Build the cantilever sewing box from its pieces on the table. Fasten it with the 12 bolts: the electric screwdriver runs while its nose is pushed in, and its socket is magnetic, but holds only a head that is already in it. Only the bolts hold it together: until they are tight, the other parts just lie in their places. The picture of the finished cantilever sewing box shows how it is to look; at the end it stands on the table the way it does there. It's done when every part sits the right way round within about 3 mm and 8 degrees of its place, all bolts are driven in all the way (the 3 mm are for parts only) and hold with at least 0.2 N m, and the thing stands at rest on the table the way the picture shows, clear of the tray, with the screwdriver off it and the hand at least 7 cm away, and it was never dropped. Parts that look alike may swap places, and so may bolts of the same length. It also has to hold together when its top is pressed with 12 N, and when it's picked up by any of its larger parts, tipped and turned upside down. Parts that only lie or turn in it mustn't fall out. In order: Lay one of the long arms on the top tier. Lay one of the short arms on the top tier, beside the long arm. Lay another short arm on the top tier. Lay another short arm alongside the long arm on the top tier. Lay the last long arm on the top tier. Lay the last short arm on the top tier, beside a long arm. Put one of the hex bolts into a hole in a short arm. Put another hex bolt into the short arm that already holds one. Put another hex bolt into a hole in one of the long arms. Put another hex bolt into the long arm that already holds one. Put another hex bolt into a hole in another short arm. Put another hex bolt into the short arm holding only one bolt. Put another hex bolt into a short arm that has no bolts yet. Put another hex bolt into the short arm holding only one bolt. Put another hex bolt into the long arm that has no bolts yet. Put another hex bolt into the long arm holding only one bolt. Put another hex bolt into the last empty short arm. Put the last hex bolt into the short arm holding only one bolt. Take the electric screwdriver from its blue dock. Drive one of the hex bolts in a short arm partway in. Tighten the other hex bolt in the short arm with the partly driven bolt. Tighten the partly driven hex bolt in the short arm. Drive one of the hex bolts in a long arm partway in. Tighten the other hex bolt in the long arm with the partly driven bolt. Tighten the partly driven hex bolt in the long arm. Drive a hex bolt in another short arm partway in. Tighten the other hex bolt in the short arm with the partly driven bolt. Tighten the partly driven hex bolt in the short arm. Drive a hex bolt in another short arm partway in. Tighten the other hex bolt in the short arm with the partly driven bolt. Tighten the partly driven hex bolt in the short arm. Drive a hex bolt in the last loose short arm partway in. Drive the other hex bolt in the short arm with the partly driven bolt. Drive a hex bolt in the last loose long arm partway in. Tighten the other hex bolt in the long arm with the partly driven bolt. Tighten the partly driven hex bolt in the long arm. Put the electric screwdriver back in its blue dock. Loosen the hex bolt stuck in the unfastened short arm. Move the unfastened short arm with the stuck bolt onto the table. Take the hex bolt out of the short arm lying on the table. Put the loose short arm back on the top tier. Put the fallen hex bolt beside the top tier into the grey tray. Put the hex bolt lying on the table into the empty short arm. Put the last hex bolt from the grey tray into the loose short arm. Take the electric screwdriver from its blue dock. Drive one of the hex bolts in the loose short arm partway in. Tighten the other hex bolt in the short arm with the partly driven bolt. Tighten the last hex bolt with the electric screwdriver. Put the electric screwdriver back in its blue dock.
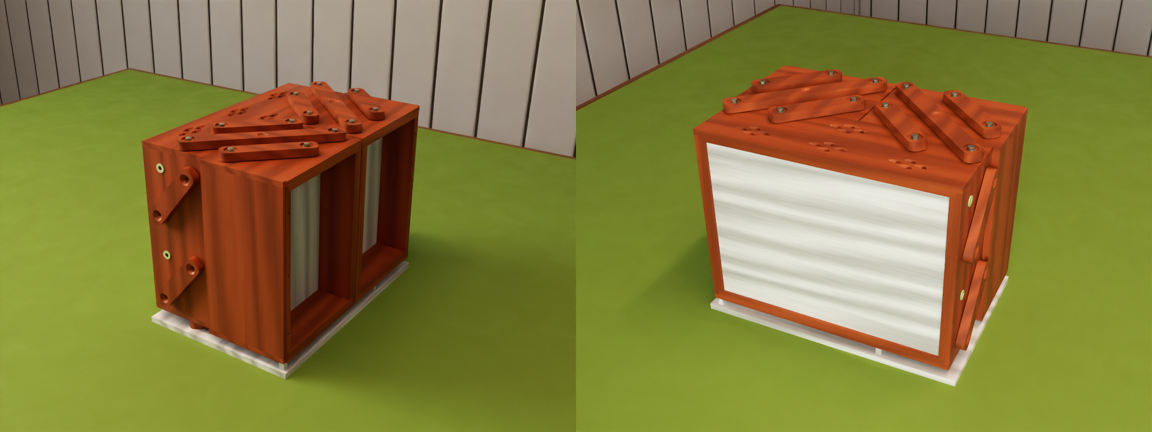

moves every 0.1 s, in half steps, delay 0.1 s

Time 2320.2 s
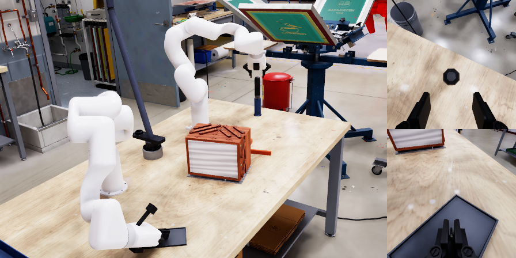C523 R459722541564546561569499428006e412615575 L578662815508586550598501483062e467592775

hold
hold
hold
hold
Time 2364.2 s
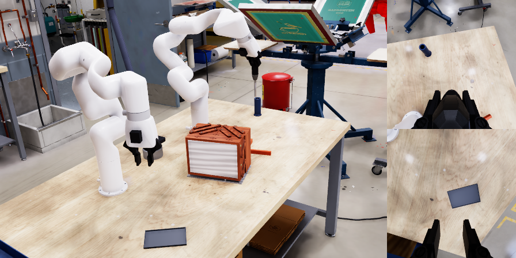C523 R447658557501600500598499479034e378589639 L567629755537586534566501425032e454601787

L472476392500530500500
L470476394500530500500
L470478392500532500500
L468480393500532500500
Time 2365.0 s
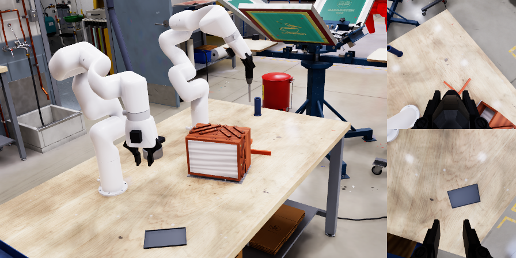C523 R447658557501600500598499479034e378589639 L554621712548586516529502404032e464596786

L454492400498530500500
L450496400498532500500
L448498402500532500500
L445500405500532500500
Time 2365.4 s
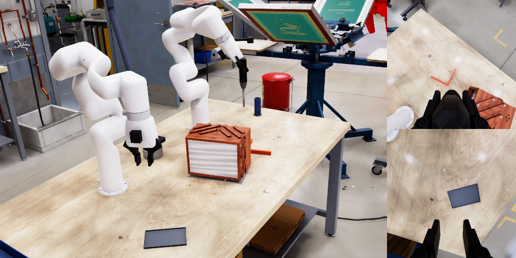C523 R447658557501600500598499479034e378589639 L544620691551586505506502400032e469593783

L443502405500532500500
L443504409500530500500
L443508409500530500500
L439512405500532500500
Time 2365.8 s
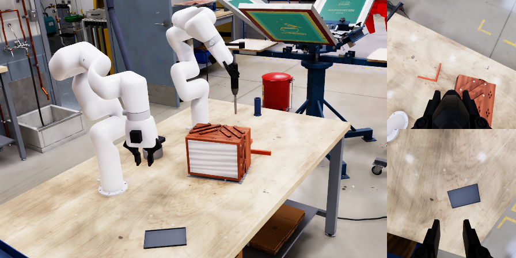C523 R447658557501600500598499479034e378589639 L533621672551586494484502401032e474590777

L441516407498532498500
L445524413498530500500
L450536420500526500500
L465540445500518500500
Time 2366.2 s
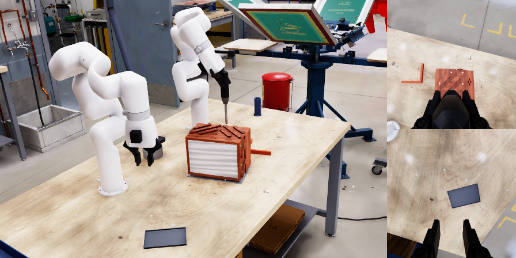C523 R447658557501600500598499479034e378589639 L521624653548586483463502407032e481587770

L481538472498510500500
L495524490
L502514500500502500500
hold
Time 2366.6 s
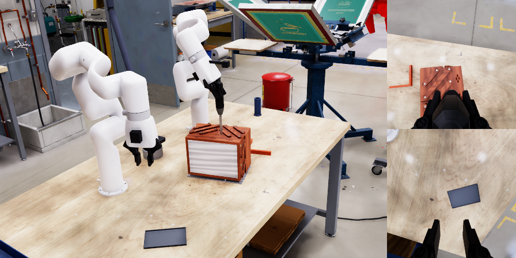C523 R447658557501600500598499479034e378589639 L516632646546586479455502411032e483587766

hold
hold
hold
hold
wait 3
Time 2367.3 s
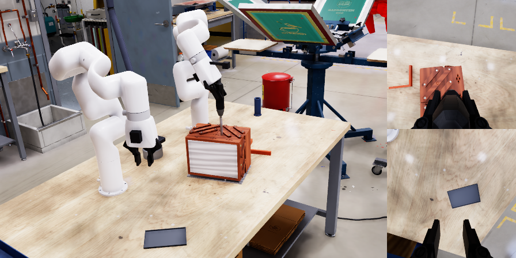C523 R447658557501600500598499479034e378589639 L516632646546586478454502411032e483587766

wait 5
L500500500
L500502500
hold
hold
L498498500
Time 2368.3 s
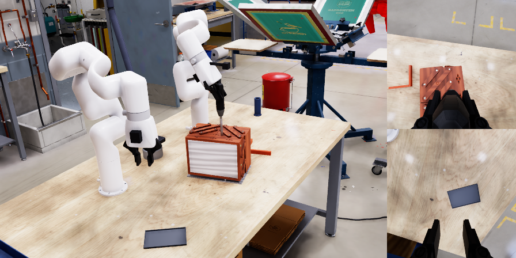C523 R447658557501600500598499479034e378589639 L516633646546586478454502411032e483587766

hold
hold
L500500500
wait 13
L500500500
hold
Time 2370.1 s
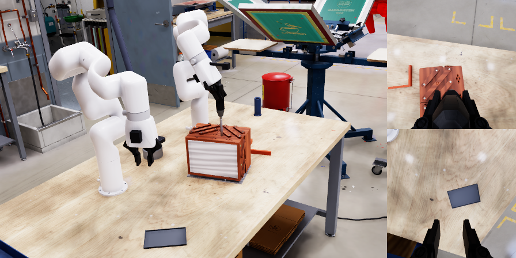C523 R447658557501600500598499479034e378589639 L516633646546586478454502411032e483587766

hold
hold
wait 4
Le508498501
hold
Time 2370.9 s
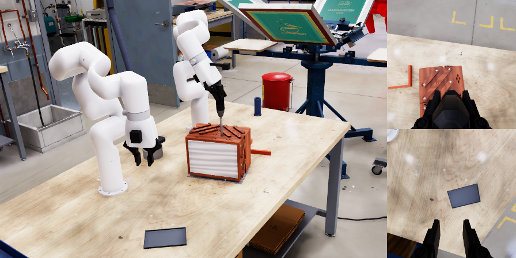C523 R447658557501600500598499479034e378589639 L516634646546586478454502411032e483587766

hold
hold
L498498500
hold
L498500500
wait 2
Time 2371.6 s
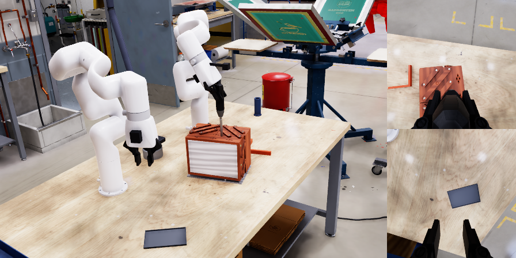C523 R447658557501600500598499479034e378589639 L516634646546586478454502411032e484587766

hold
hold
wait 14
L500494500
L500484502
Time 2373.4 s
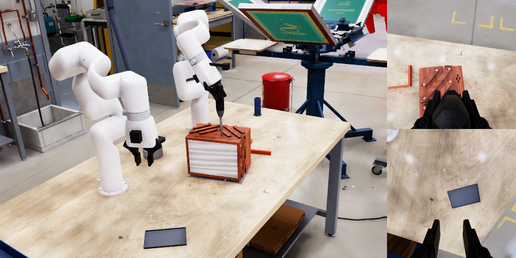C523 R447658557501600500598499479034e378589639 L516634646546586478454502411032e484587766

L502472500
L500464500
L497466508
L489470529
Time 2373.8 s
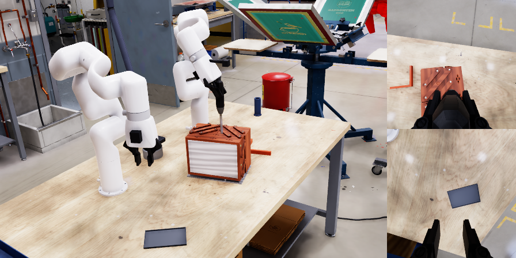C523 R447658557501600500598499479034e378589639 L516630646546586478454502411032e484587766

L477474554
L468482583
L465488598
L464492604500498500500
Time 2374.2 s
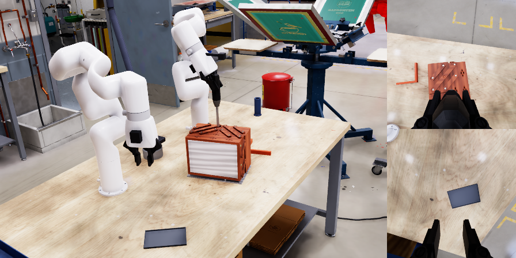C523 R447658557501600500598499479034e378589639 L512625656546586478454502411032e479588775

L465496592
R500500500 L473498571
L482500546
hold
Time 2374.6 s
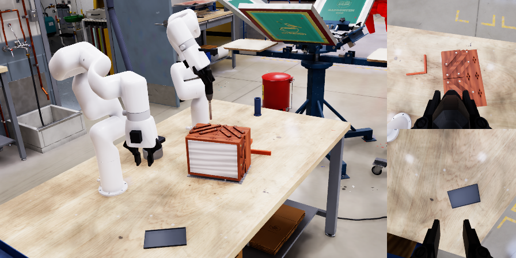C523 R447658557501600500598499479034e378589639 L505624674547586478455502411032e473595792

L496500504
L500498500
hold
hold
